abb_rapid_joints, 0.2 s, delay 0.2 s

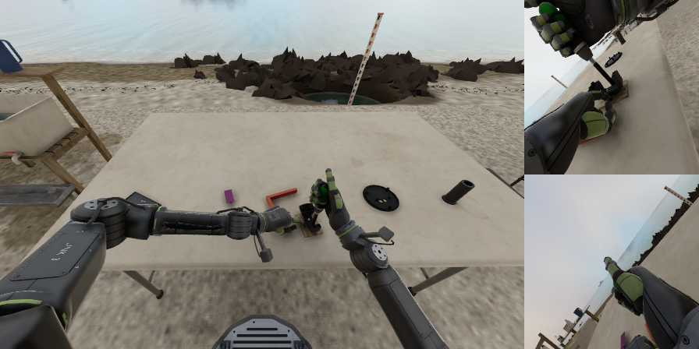R joints -11 25 -10 119 128 -13 -13, 435 -118 198, 32 93 19, 92 -35 16, 0, tips 66 94 80, 22 45 81, 6 36 72, -11 34 69, -29 47 76. L joints 64 25 -102 101 19 -28 53, 420 -81 -7, 14 -25 -96, -49 82 -29, 0, tips 32 -78 95, 29 -111 121, 5 -41 64, -10 -38 59, -22 -38 55. Torso joints 379. Base. Head 0 45. Camera 102 -1 591, 71 0 -71, 0 -100 0
T_ROB_R: MoveAbsJ [-11.1,25.3,-9.5,118.7,128.4,-13.1,-13.4], vmax, fine, tool0;
T_ROB_R: g_MoveTo 0.0;
T_ROB_R: Set_thumb [66.3,94.4,79.8];
T_ROB_R: Set_index [21.6,44.7,81.0];
T_ROB_R: Set_middle [5.5,36.3,71.6];
T_ROB_R: Set_ring [-11.4,33.8,68.7];
T_ROB_R: Set_little [-28.9,46.9,75.6];
T_ROB_L: MoveAbsJ [63.7,25.1,-102.0,101.3,18.7,-28.4,53.2], vmax, fine, tool0;
T_ROB_L: g_MoveTo 0.0;
T_ROB_L: Set_thumb [32.4,-78.2,94.6];
T_ROB_L: Set_index [29.0,-110.7,120.8];
T_ROB_L: Set_middle [5.4,-40.5,64.0];
T_ROB_L: Set_ring [-9.7,-38.0,59.0];
T_ROB_L: Set_little [-21.8,-37.8,54.7];
Set_torso [379.4];
Set_base [0.0,0.0,0.0];
Set_head [0.0,45.0];

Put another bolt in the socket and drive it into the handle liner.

T_ROB_R: MoveAbsJ [-11.2,24.8,-9.2,118.0,128.3,-13.8,-13.7], vmax, fine, tool0;
T_ROB_R: Set_thumb [64.0,95.5,80.1];
T_ROB_R: Set_index [21.6,44.6,79.2];
T_ROB_R: Set_middle [5.5,37.4,69.6];
T_ROB_R: Set_ring [-11.5,34.9,67.5];
T_ROB_R: Set_little [-29.0,47.6,75.5];
T_ROB_L: MoveAbsJ [64.3,24.5,-103.1,100.7,20.0,-29.2,52.8], vmax, fine, tool0;
T_ROB_L: Set_thumb [32.3,-78.1,93.9];
T_ROB_L: Set_index [26.9,-96.7,125.8];
T_ROB_L: Set_middle [5.1,-40.2,64.7];
T_ROB_L: Set_ring [-9.8,-37.7,59.4];
T_ROB_L: Set_little [-21.7,-37.7,55.4];
Set_base [0.0,-0.1,0.0];
